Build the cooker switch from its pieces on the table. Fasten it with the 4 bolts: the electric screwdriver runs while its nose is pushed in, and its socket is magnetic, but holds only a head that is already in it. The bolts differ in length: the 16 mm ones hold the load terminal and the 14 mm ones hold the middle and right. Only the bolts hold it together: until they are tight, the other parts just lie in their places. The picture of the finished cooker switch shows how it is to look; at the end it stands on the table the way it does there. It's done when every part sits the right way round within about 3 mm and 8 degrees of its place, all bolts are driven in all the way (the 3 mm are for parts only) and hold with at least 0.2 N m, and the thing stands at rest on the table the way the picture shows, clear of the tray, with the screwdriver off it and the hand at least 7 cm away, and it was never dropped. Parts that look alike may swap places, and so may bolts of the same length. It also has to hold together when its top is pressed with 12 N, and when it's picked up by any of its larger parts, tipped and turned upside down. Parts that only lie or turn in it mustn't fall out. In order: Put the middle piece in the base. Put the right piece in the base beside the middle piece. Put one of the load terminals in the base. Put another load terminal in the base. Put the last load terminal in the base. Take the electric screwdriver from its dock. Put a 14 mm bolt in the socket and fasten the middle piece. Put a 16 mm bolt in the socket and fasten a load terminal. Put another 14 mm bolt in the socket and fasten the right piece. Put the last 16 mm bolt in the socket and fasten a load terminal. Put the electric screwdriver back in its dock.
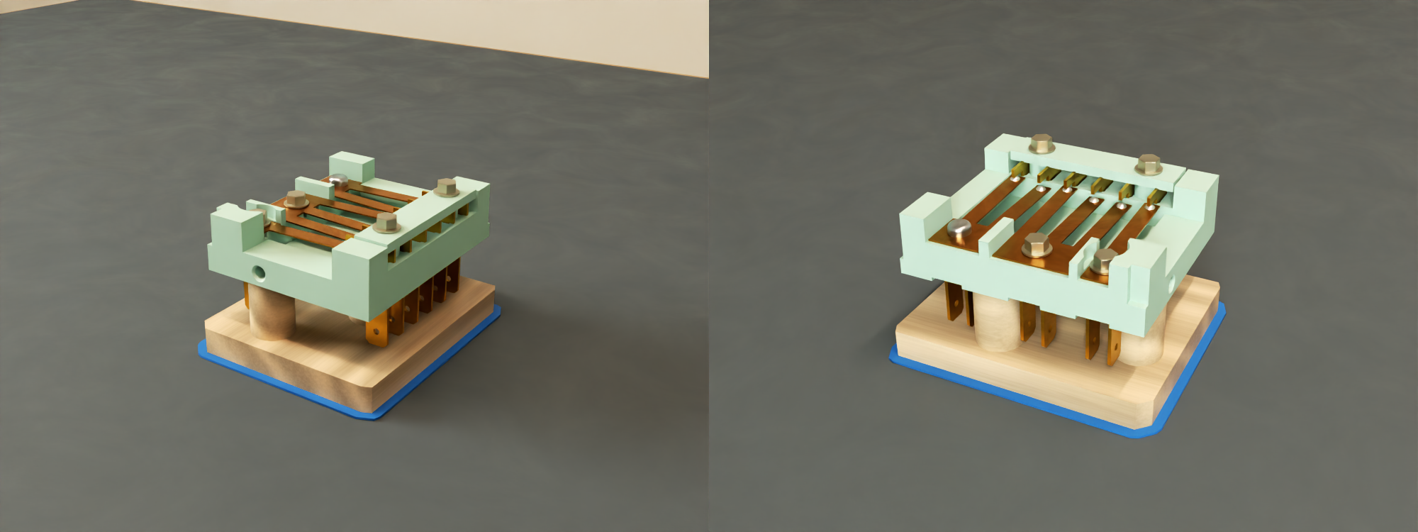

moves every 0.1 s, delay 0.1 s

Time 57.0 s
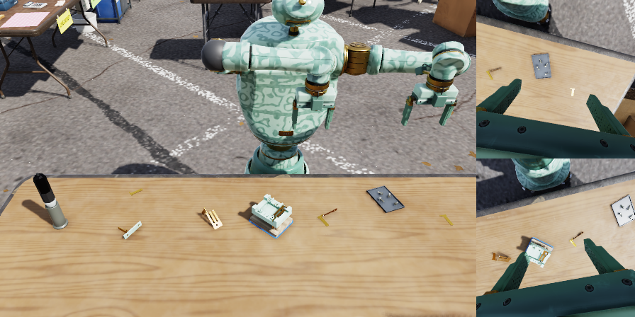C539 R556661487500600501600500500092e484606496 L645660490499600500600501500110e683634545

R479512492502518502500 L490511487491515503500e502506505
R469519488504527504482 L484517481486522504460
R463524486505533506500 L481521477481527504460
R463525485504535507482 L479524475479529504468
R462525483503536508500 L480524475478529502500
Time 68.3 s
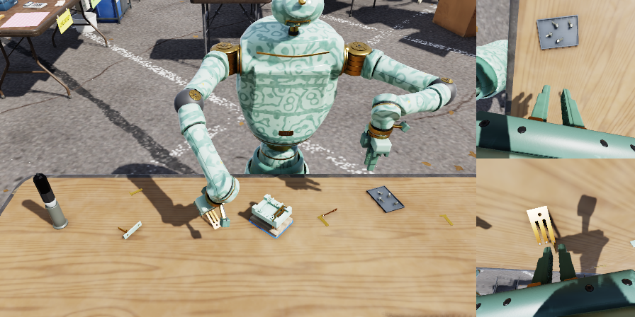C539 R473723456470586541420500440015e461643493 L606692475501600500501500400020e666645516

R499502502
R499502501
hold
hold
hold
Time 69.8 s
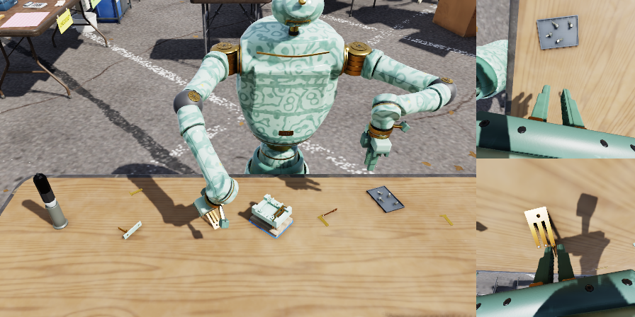C539 R473724457470586541420501440000e461644493 L606692476501600500501500400020e666645516

hold
hold
hold
hold
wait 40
R500496501 L499501500500505500500
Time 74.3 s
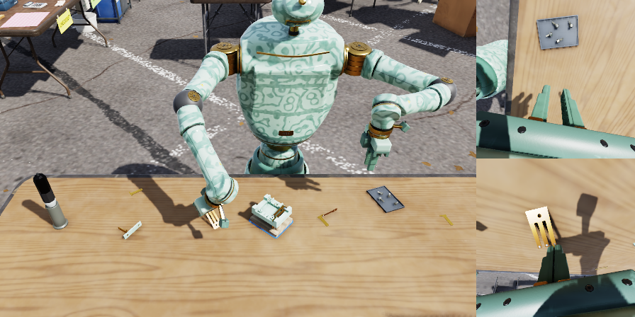C539 R472724457470586541420501440000e461644493 L606692475501600500501500400020e666645516

R500491501 L497503499500512500500
R500484501 L494507497501522500500
R502477500500499499500 L491511496501531500500
R508475499500494495500 L489514495500537501500
R515478498501487491500 L489515496500540501500
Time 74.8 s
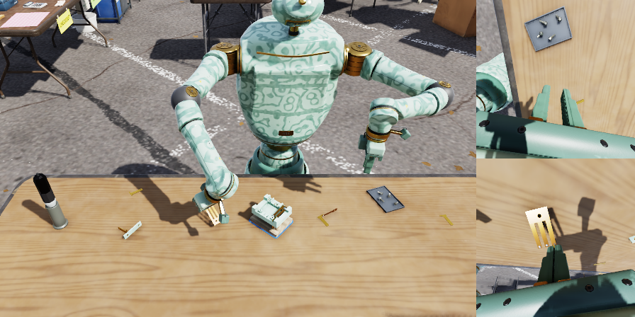C539 R473716457471587540421502439000e459638494 L603696474500600501465501406020e662651513

R524482496501478487500 L488515496500541501500
R532485494501470484500 L486515495500542501500
R537486493500466482500 L486515494500542501500
R538488493499465482500 L487514494499542501500
R539489492498464483500 L488515495499542501500e485524497
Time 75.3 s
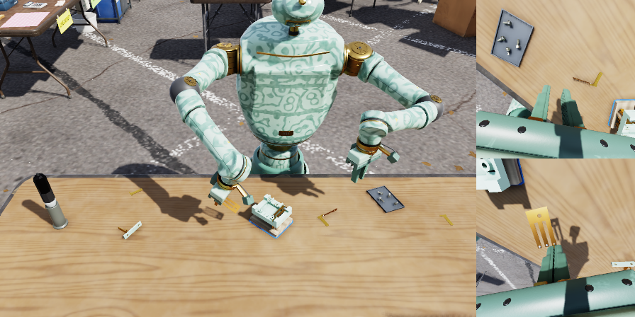C539 R488708454478593528462519409000e460632493 L596704471499600502410500457020e655661510

R539490492498463484500 L488515495500542501500
R539491493497463486500 L488515495500541502500
R539492493496463487500 L488515494499542502500
R540491494495462488500 L488515495499542502500
R539489494494462490500 L487515495499541502500e480523501
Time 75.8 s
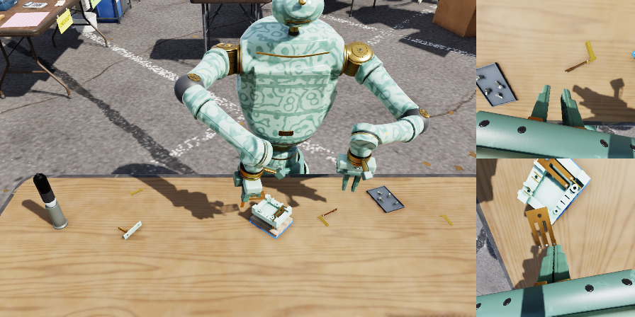C539 R509703450490599512533515407000e465630492 L590712468498600503405497532020e647673509

R536491495493466491500 L487514494499541502500
R530498496494472493500 L488513495499539501500
R519506498496482496500 L491510497499531501500
R510511499498490498500 L494507498500521501500
R504511500 L497504499500511501500
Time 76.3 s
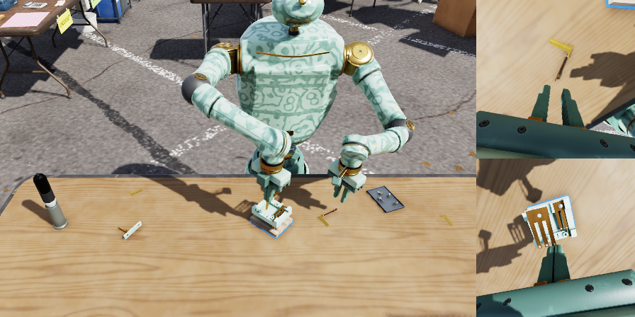C539 R524703448499600500575501434000e470631491 L585719465497600504445495583020e638681509

R501508500 L499501500499504500500
hold
L500500501500500500500
hold
hold
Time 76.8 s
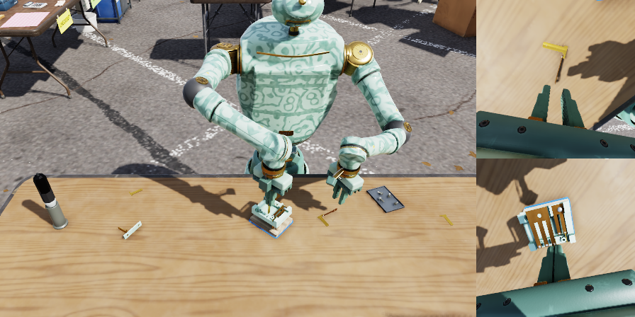C539 R525705447500600500576500435000e470632491 L584720465497600504451495587020e638682509

hold
hold
R500500501
L500499500
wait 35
R499499500
R498500500
R498501500
R499503500
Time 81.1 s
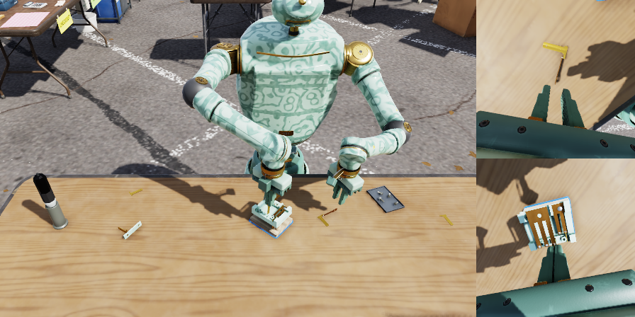C539 R524706447500600500576500435000e470633491 L584720465497600504450495587020e638682509

R499503500
R500502500
R500501500
R500501501
R500502501
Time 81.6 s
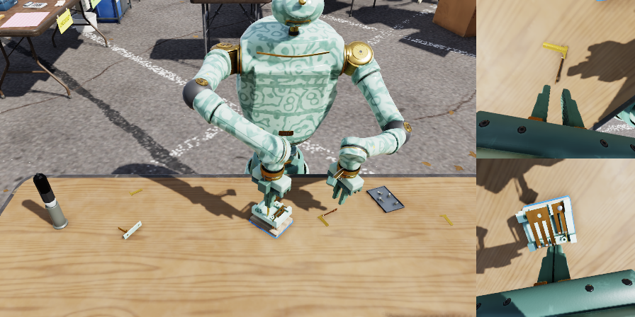C539 R524707447500600500576500435000e470633490 L584720465497600504450495587020e638682509

hold
R500501501
R500501501
R500502501
hold
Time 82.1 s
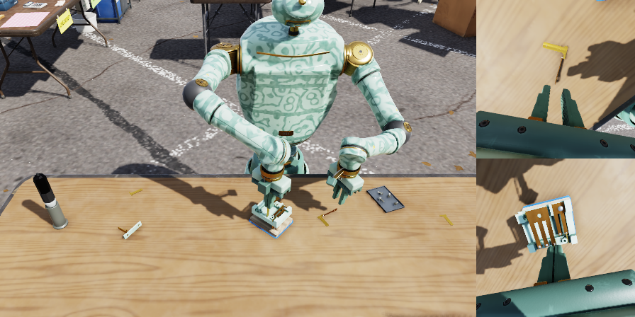C539 R524708447500600500576500435000e470634490 L584720465497600504450495587020e638682509

R500502500
R500502500
R500503501
R499503501
R499504501
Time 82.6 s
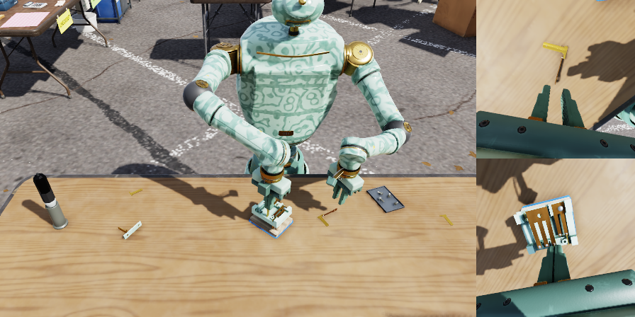C539 R524710447500600500576500435000e470635490 L584720465497600504450495587020e638682509

R500505501
R500505501
R500505500
R500505500e500507500
R500505500
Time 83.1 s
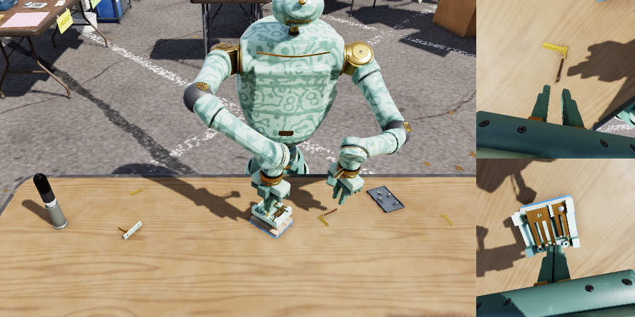C539 R524713447500600500576500435000e470637490 L584720465497600504450495587020e638682509

R500505501
R500504501500499500500
R500504501
R500504500
R500503500
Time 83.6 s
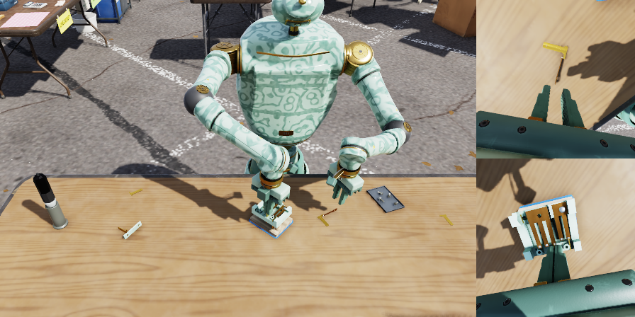C539 R524716447500600500577500436000e470639490 L584720465497600504450495587020e638682509

R501502501
R501502501
hold
R500501500
R500501499
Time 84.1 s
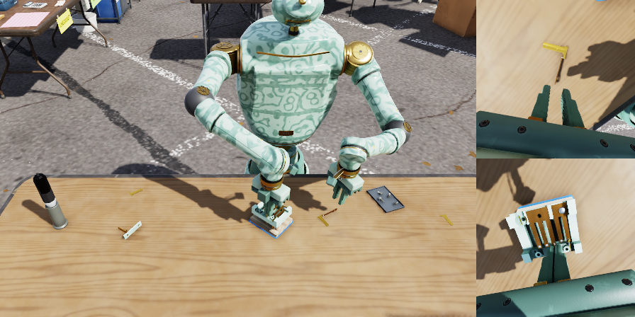C539 R524717447500600500577500436000e471640490 L584720465497600504450495587020e638682509

R500502500
hold
R499502501
R499502500
R499502501
